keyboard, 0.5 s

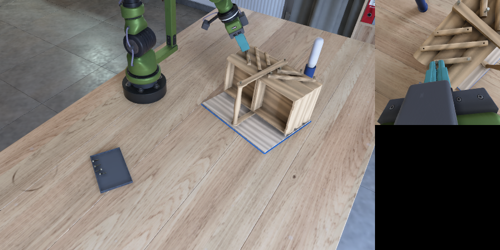R 204 574 1003, 49 87 1, 2 1 -100, 6. Camera 1533, 0 69 72, 100 -1 0

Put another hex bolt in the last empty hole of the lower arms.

> f3 x6
